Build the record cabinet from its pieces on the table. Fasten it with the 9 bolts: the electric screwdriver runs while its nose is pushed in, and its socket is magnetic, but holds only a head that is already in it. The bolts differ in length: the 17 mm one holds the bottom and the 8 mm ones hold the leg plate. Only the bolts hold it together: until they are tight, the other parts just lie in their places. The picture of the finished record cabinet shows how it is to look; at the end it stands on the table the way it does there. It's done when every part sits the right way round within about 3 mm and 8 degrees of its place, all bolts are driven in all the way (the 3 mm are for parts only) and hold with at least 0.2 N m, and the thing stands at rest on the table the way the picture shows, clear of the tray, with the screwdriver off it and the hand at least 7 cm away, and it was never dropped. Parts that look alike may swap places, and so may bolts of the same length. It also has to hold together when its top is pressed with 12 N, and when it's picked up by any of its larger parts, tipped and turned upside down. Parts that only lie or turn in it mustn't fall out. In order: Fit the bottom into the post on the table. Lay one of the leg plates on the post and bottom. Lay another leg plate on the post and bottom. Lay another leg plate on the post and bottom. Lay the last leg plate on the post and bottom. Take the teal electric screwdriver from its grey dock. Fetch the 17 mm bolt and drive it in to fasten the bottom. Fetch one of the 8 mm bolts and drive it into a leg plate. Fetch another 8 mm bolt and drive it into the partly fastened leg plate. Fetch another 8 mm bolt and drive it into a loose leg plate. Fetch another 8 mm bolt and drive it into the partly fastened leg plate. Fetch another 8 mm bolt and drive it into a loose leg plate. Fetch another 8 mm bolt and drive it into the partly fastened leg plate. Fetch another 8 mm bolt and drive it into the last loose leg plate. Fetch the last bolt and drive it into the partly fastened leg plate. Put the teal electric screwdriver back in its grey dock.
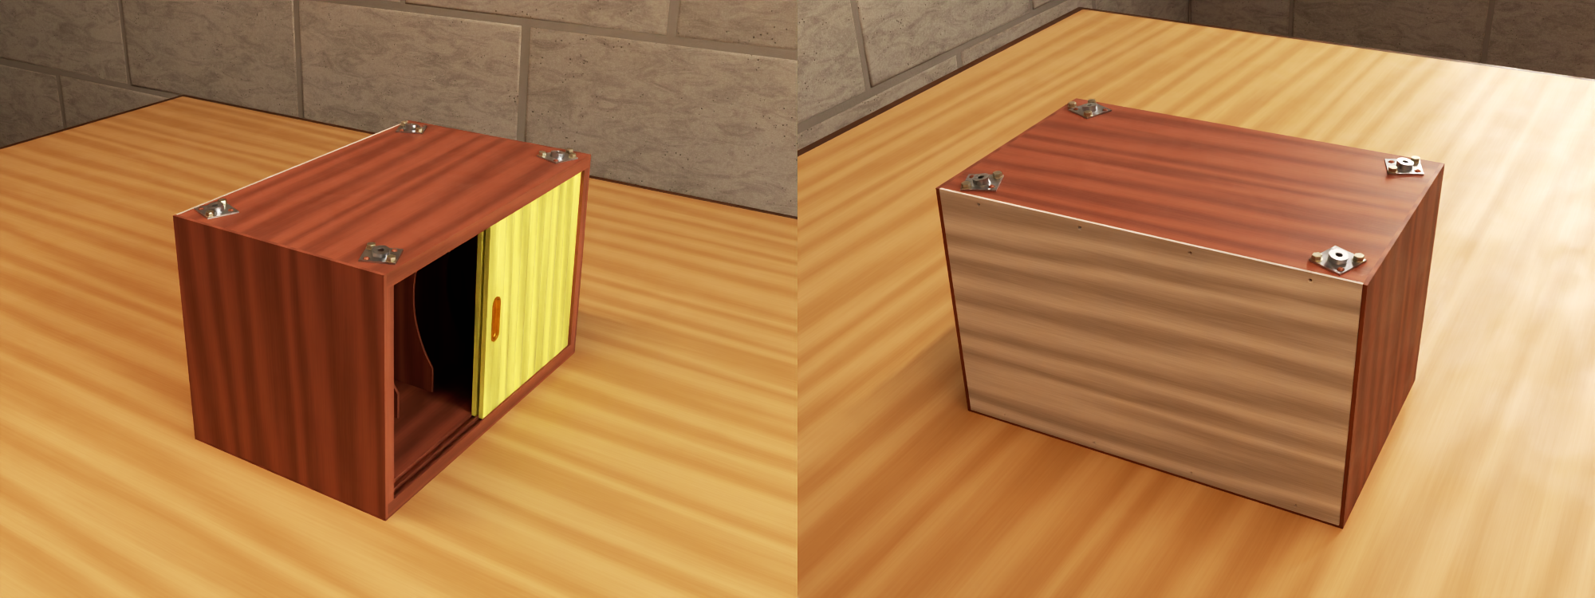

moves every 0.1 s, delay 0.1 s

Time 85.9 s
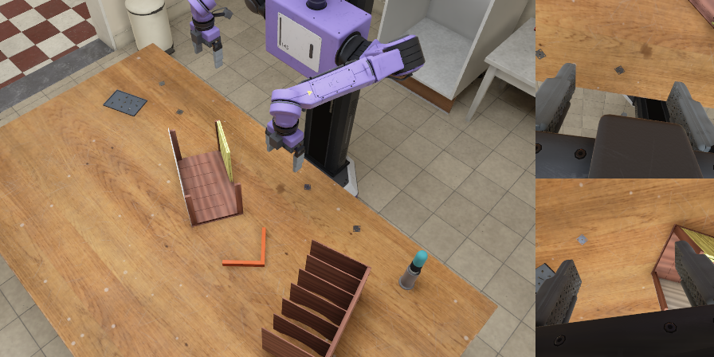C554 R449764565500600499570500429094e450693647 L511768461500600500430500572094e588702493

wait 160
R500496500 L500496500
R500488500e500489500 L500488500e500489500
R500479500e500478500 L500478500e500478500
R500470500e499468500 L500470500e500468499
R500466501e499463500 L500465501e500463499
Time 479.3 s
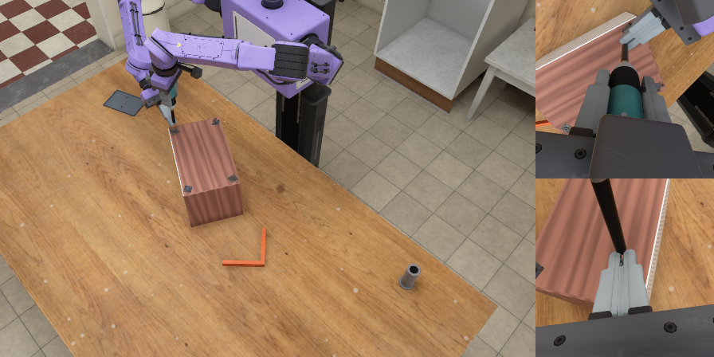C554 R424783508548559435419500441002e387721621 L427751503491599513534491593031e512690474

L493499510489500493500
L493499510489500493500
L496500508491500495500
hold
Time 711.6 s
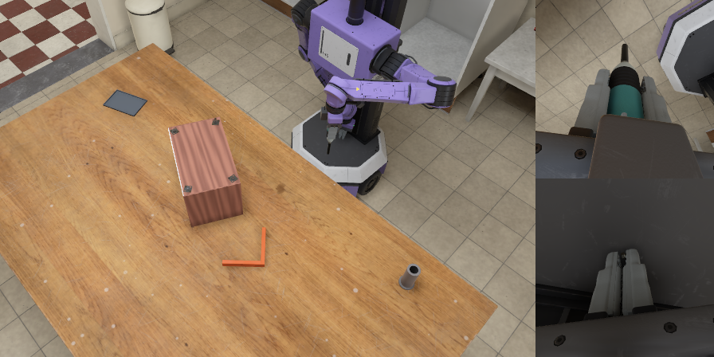C554 R596967654501600502409500541006e550873711 L557828537500600500501500600031e641774535

hold
hold
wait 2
R500500500500500500509
hold
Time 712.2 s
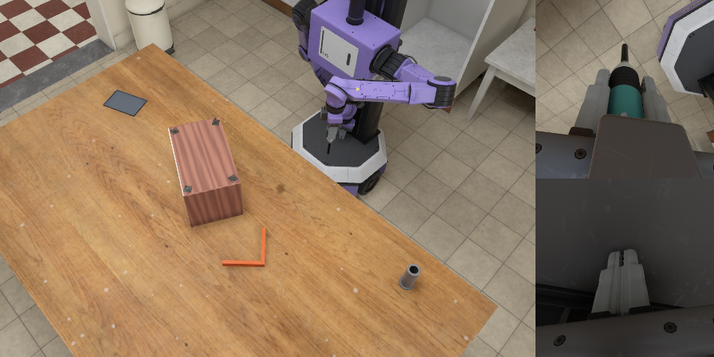C554 R596967654501600502409500541003e550873711 L557828537500600500501500600031e641774535

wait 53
R499499500
R499498500
R499496500
R500494501
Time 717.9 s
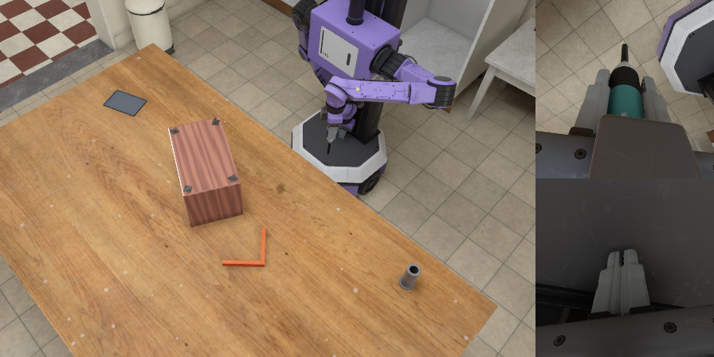C554 R596966654501600502409500541003e549873711 L557828537500600500501500600031e641774535

R500493501
R501492501
R501492500
R501493500
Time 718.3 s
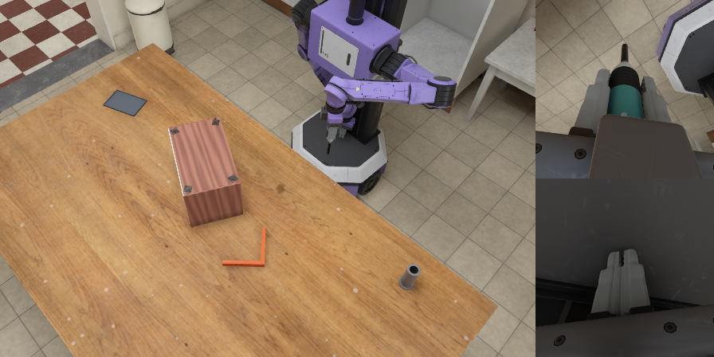C554 R596964654501600502409500541003e549872712 L557828537500600500501500600031e641774535

R500496500
hold
hold
hold
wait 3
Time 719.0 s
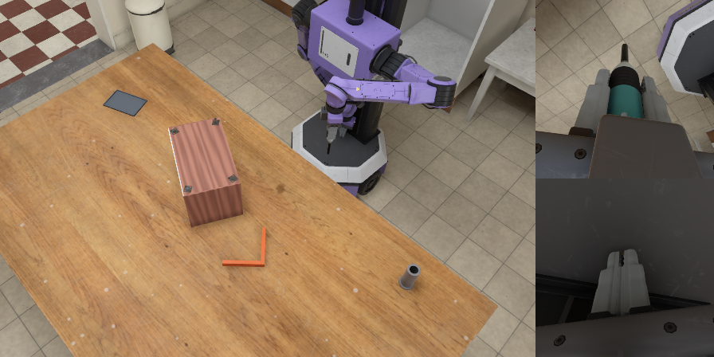C554 R596963654501600502409500541003e548872713 L557828537500600500501500600031e641774535

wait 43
R499499500
R498498499
R494495498
R491493497
R486490495e492499505
R482487493
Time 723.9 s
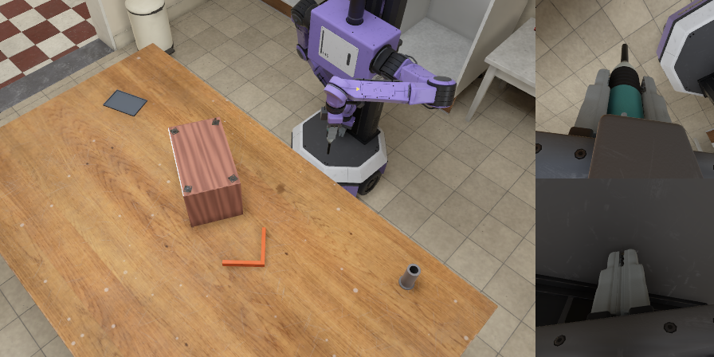C554 R594961653501600502409500541003e546872714 L557828537500600500501500600031e641774535

R479484492
R476482492
R473482492
R470482493e482498506
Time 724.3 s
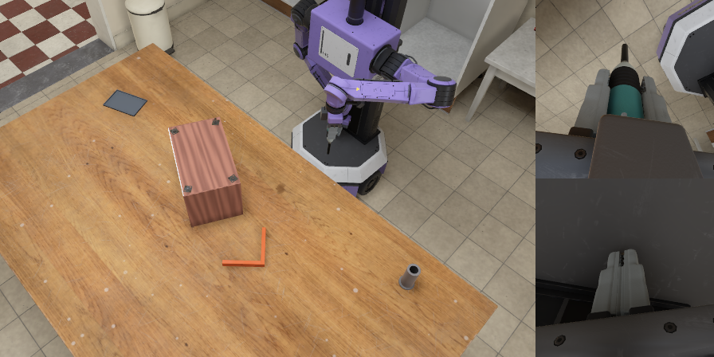C554 R587956651501600502409500541003e541872715 L557828537500600500501500600031e641774535

R466482494
R462482496
R458482496
R456483497e473493509
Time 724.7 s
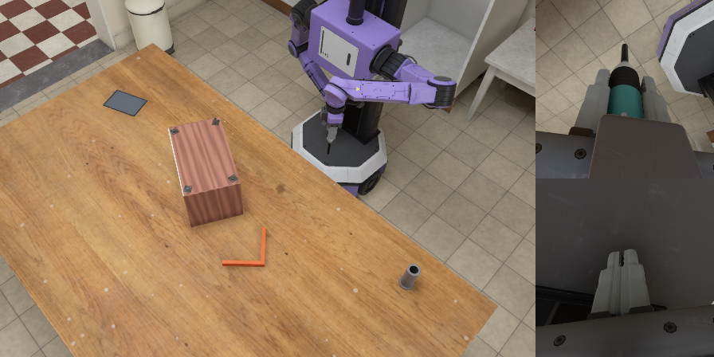C554 R577951649501600502409500541003e536871717 L557828537500600500501500600031e641774535

R455483498
R454483499
R454483499
R456484499e474490508
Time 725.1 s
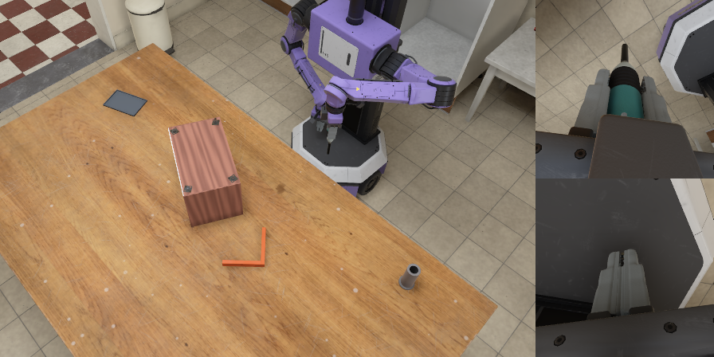C554 R563945648501600502409500541003e527869720 L557828537500600500501500600031e641774535

R459485498
R465487498
R472489498
R480492499
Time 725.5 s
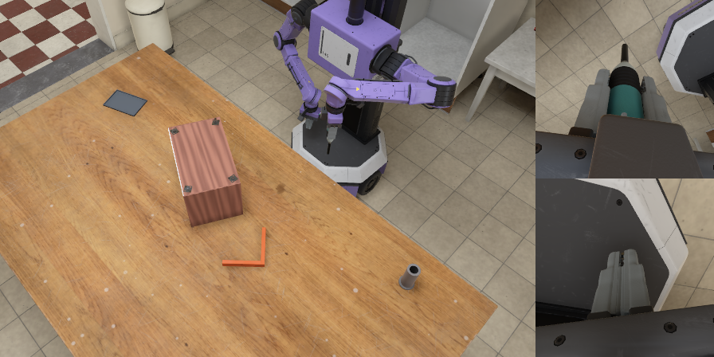C554 R549940648501600502409500541003e518865722 L557828537500600500501500600031e641774535

R488495500
hold
hold
hold
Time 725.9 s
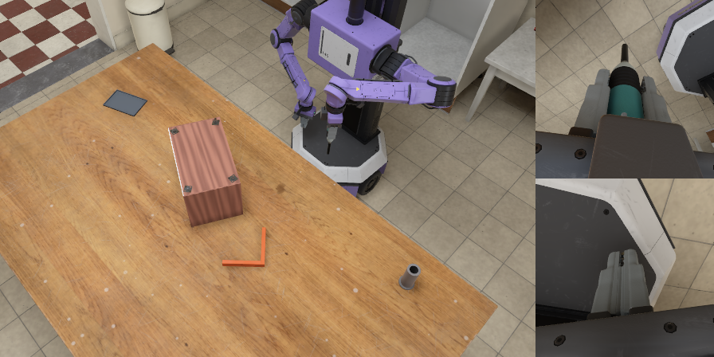C554 R544938647501600502409500541003e515864723 L557828537500600500501500600031e641774535

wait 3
R500498500 L500497500
R500495500e503495501 L500494500e500492501
R500489500e503489501 L500488500
R500484500e503483501 L500483501
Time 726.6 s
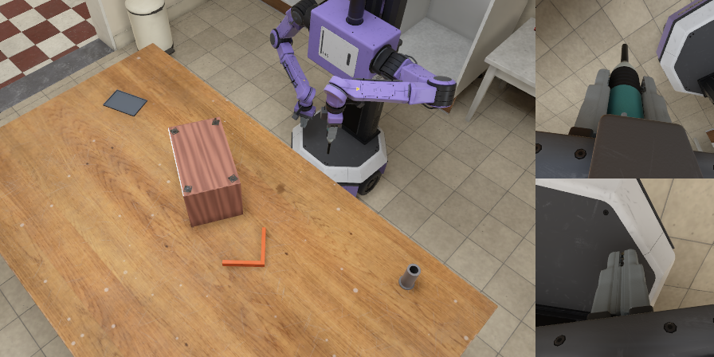C554 R544937647501600502409500541003e515864723 L557827537500600500501500600031e641773535

R500479500e501478500 L500477501e500478500
R500474500e500473500 L500473500e500474500
R500469500e500468500 L500468500e500469500
R500465500e500464500 L500464500e500464500
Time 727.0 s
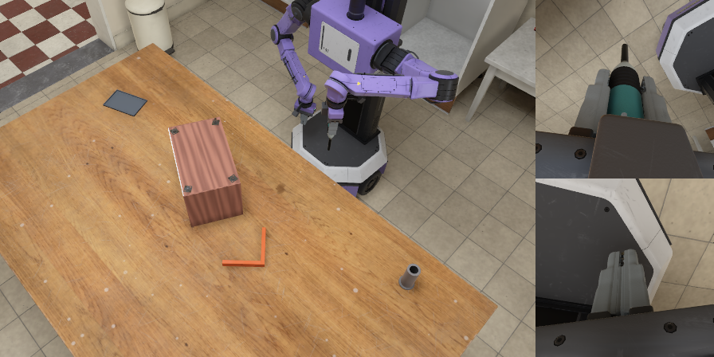C554 R544930647501600502409500541003e515855723 L557820537500600500501500600031e641764535

R500461500e501459500 L500460501e500460500
R500457500e501455500 L500456501e500456499
R501454500e501449499 L500453500e500453498
R501452500e502444498 L500451500e500449496
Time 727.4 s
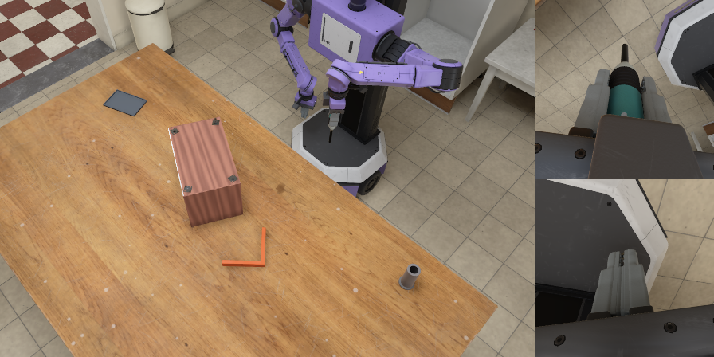C554 R544917647501600502409500541003e515844724 L557807537500600500501500600031e641751537

R500451500e503438497 L500450500e500447494
R500450500e505432496 L500449500e500444492
R500450500501500500500e506427495 L500449500e501442489
R500450499e508422494 L500449501e501440486
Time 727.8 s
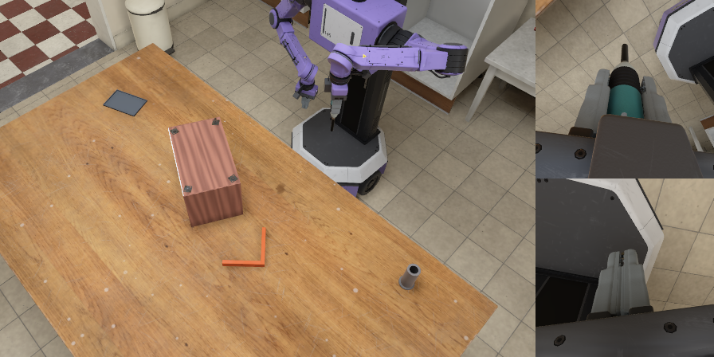C554 R544902647501600501409501541003e514835725 L557793537500600500501500600031e641740539

R500452499e509418493 L501450500e501440484
R500453498e511415492 L501452500e502439481
R501456498e513413491 L500454500e502439478
R501459498e514411490 L500457500e502440476
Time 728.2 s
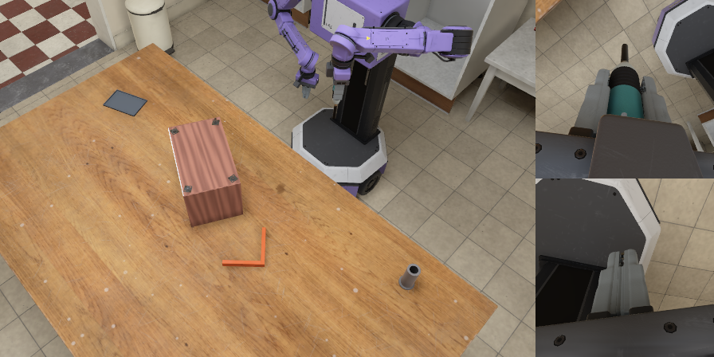C554 R544886648502600500409502541003e512824726 L557776537500600500501500600031e640726541

R501462498e515411490 L500461501e502442474
R501466498e516412490 L501465501e503445472
R501470498e517414490 L501470501e503448471
R501475498e518418490 L501475500e503452471
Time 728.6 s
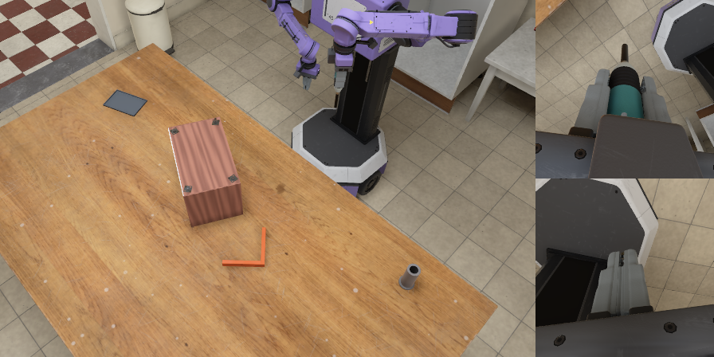C554 R543872648502600500409502541003e511811726 L557762537500600500501500600031e640712542

R501481498e518424490 L501480500e503458471
R501487498e517431490 L500485500e503464472
R501492498e515439490 Le503471473
Re514448491 Le502478476
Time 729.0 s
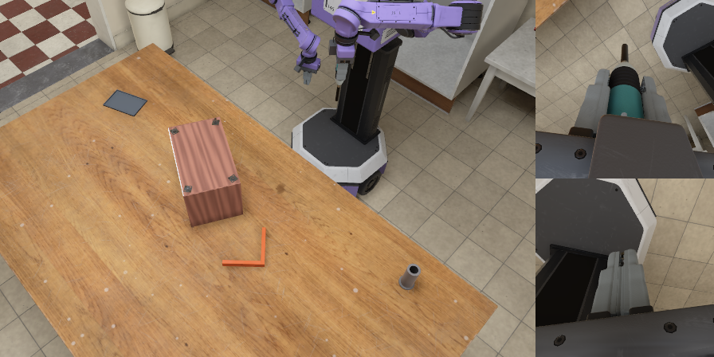C554 R543866648502600501409501541003e512804725 L557756537500600500501500600031e640706541

Re512457492 Le502484479
Re510465494 Le502488483
Re507473495 Le502492487
hold
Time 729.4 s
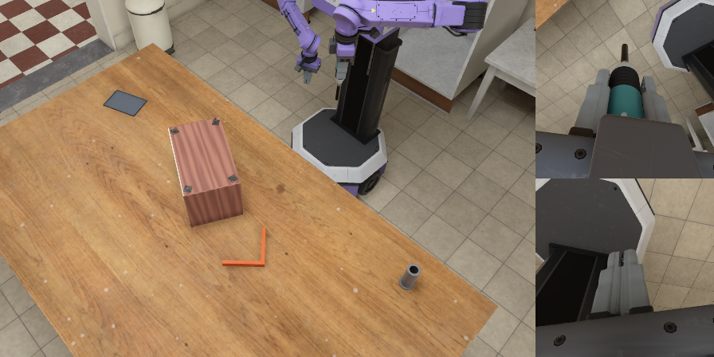C554 R544865647501600502409500541003e514796724 L557755537500600500501500600031e641702537

hold
hold
hold
hold
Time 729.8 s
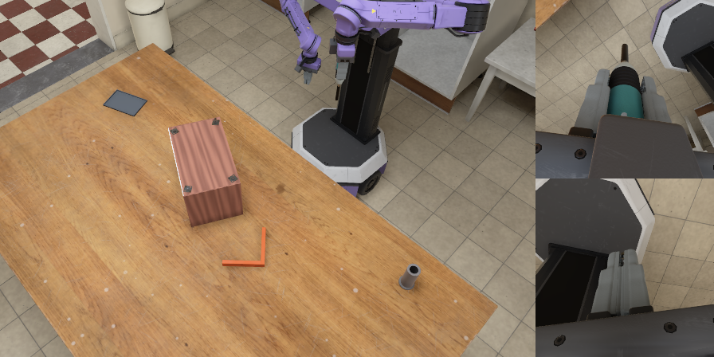C554 R544865647501600502409500541003e515792723 L557756537500600500501500600031e641701535

hold
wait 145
R498500499499499500500
R495500495498498502500
R489499487495497504500
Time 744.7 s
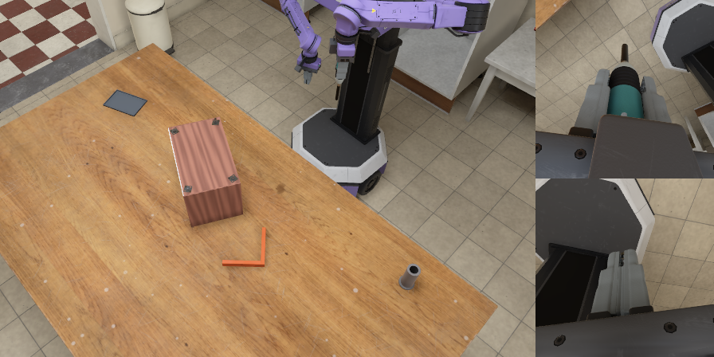C554 R544865647501600502409500541003e515792723 L557755537500600500501500600031e641701535

R482497478491495506500e498498497
R476494468487492509500
R470491461483490511500
R468489456481488513500e493499495
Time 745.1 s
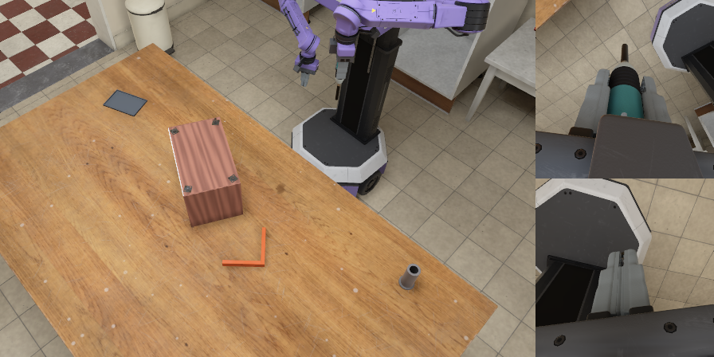C554 R538864639494599492406497535003e514792722 L557755537500600500501500600031e641700535

R467485454481487513500
R468482453481486513500e493500495
R469479453481486513500
R471477454481485513500
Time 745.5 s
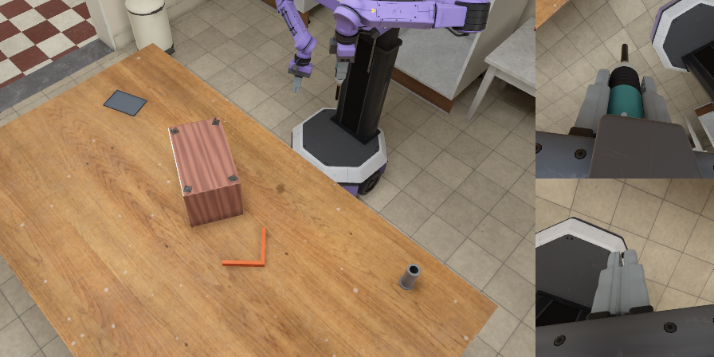C554 R528860626484595472403491524003e512791720 L557756537500600500501500600031e641700535

R473474455481485513500
R476471456481484513500e490496497
R478469458481483513500
R481467459482483514500
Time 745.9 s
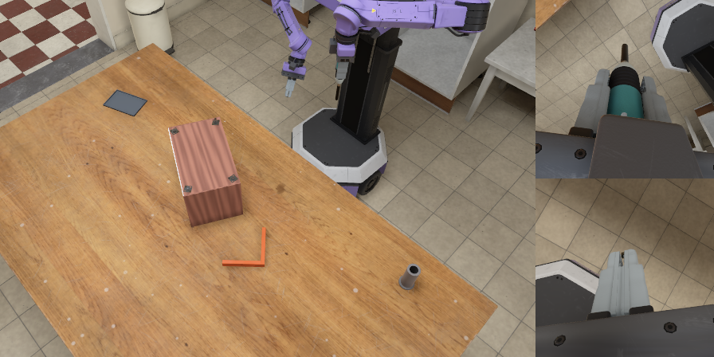C554 R518851610477582448403479508003e507790718 L557755537500600500501500600031e641700535

R483466461482482514500
R486465462482482514500
R488465465483481513500e486493496
R491464468484480514500
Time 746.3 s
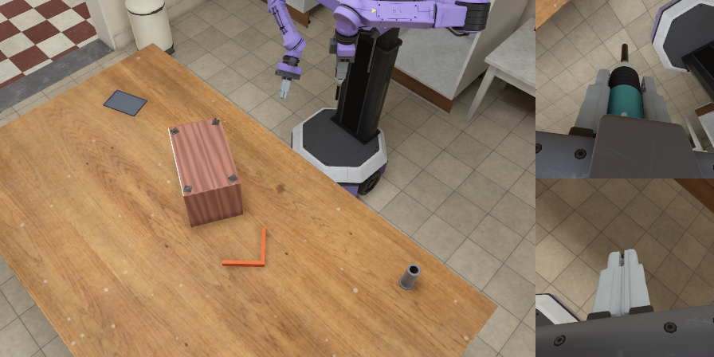C554 R514842598478568430406466496003e504789716 L557755537500600500501500600031e641700535

R493463471485479514500
R495463474486478514500
R497464477486478514500
R498464480487477515500
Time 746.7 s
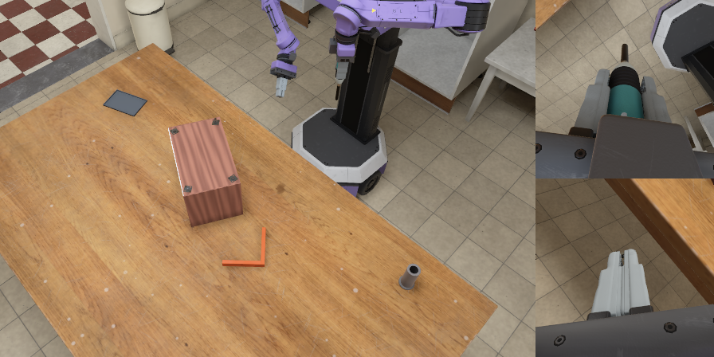C554 R511830588486552416415450483003e498786714 L557755537500600500501500600031e641700535

R501465484488477515500
R502466487489476516500
R504469491491475516500
R505472494492475516500
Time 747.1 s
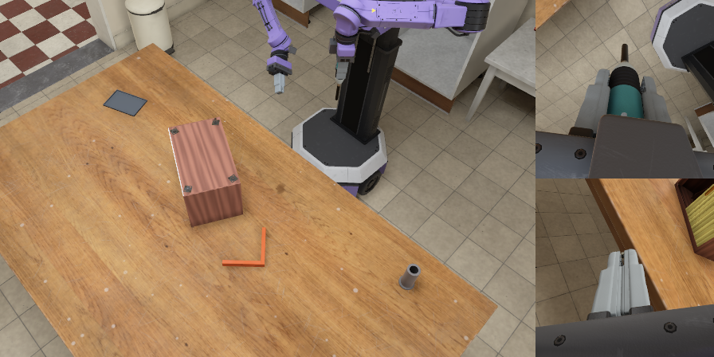C554 R511819582502538408431433471003e490779712 L557755537500600500501500600031e641700535

R505474498493475516500
R504477502495475517500
R502479506496474518500
R501483510498474518500
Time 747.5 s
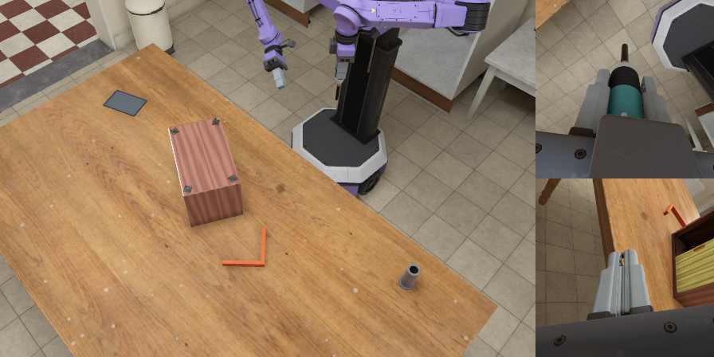C554 R512809581523532408459418460003e476763707 L557755537500600500501500600031e641700535

R498487514499475518500
R495490517501476519500
R491493520503477519500
R488495523504477520500
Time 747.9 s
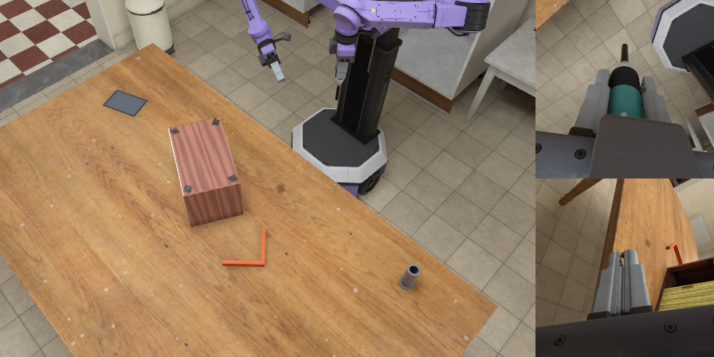C554 R512804585541537417489412455003e469744702 L557756537500600500501500600031e641700535

R485497526506478520500
R482498528507479520500
R478498530509480520500
R475499532510481521500
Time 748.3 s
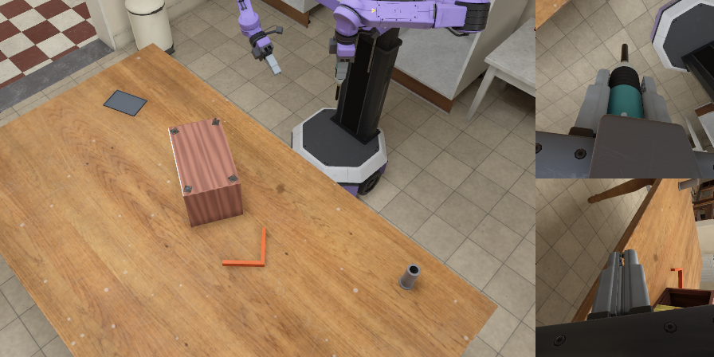C554 R507803593550551430520415451003e467726700 L557756537500600500501500600031e641700535

R471499534511482521500
R468500536511483521500
R465499537512484521500
R462497538513486520500
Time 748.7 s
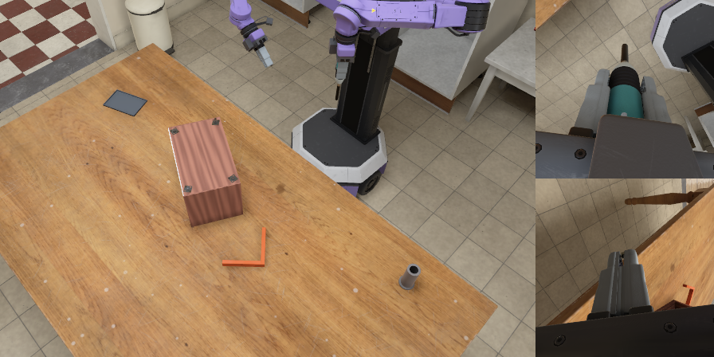C554 R498802604548569447548428450003e470711699 L557756537500600500501500600031e641700535

R459495539514487520500
R457493540514488520500
R456491541514489520500
R455488541515490520500
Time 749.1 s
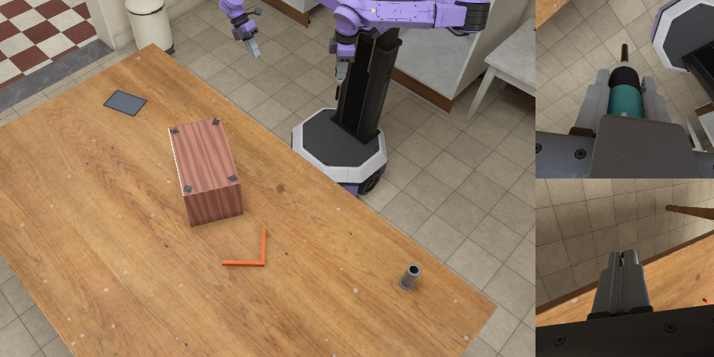C554 R487801615539584462567446450003e474701699 L557755537500600500501500600031e641700535

R454486542515492520500
R454484542515493520500
R455482542515494519500
R457481540515494518500
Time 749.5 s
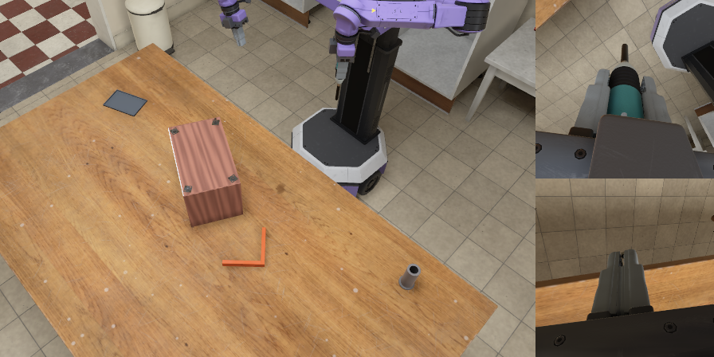C554 R470796630520596481583473451003e483687699 L557755537500600500501500600031e641700535

R461480537514495516500e521476497
R467482531512496514500
R475485524508498511500
R483490516506499507500
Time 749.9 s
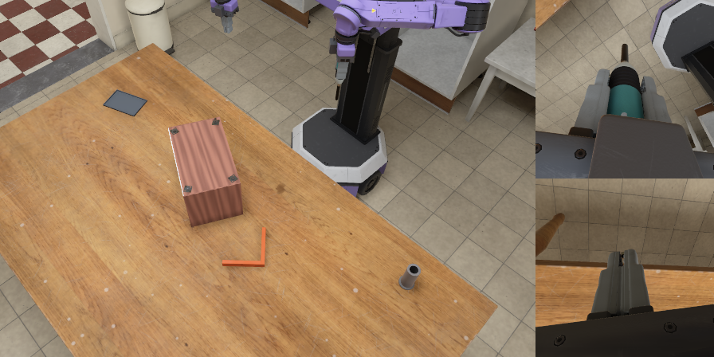C554 R459790640506600494588492453003e488681699 L557756537500600500501500600031e641700535

hold
hold
hold
hold
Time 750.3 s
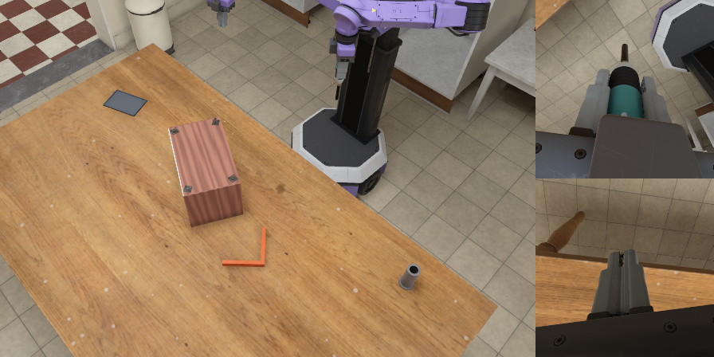C554 R455788644500600500589500454003e490679698 L557755537500600500501500600031e641700535

hold
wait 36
Re495506509
Re489516522
Re483527534
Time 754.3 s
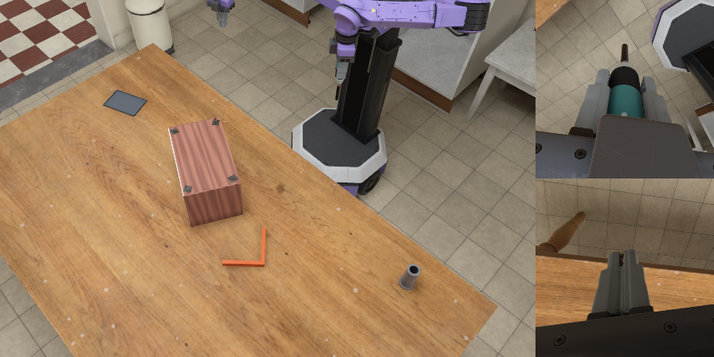C554 R455788644500600500589500454003e489680700 L557755537500600500501500600031e641700535

Re480535538
Re480541538
Re482545536
Re484547533 L501499500
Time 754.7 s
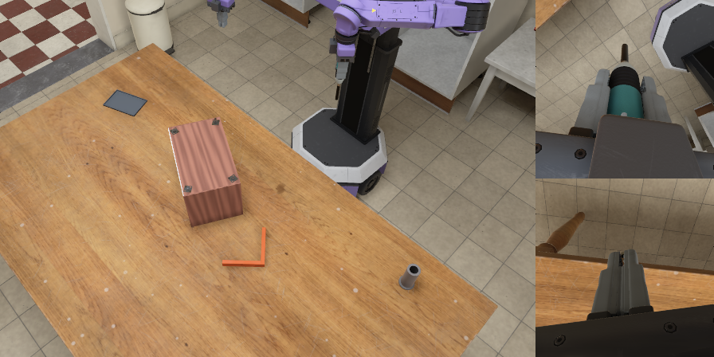C554 R455788644500600500589500454003e484689709 L557755537500600500501500600031e641700535

Re486548528
Re488547524
Re492542518
R499500501
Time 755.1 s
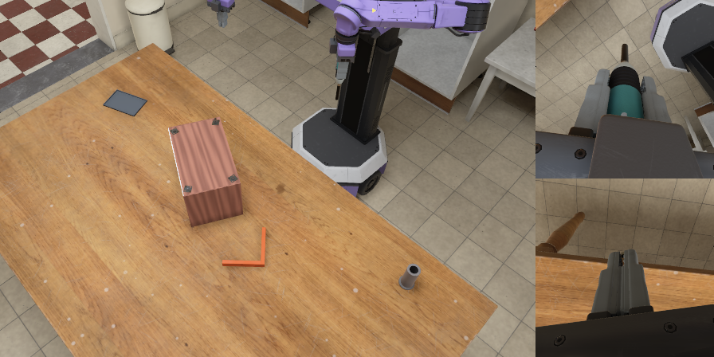C554 R455788644500600500589500454003e478708721 L557755537500600500501500600031e641700535

hold
hold
hold
hold
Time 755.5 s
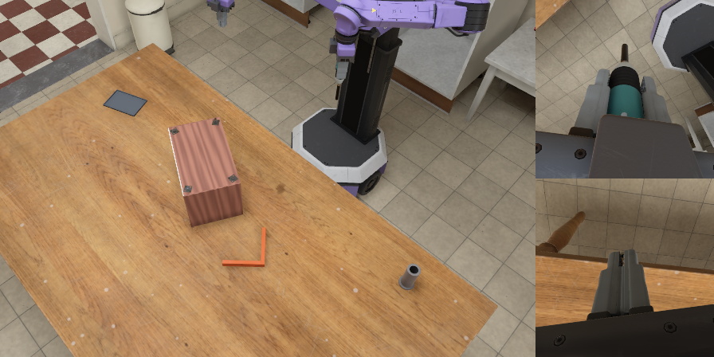C554 R455788644500600500589500454003e478711722 L557755537500600500501500600031e641701535

hold
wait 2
B505500500
B513500500
B523500500
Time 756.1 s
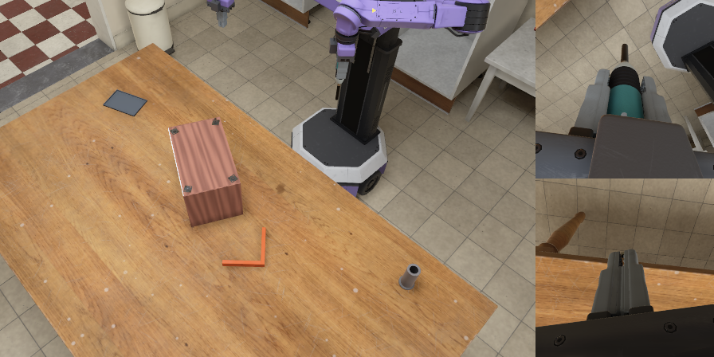C554 R454788644499600499589500454003e476711720 L557755537500600500501500600031e639701534

B531500500
B540500500
B548500500
B556500500
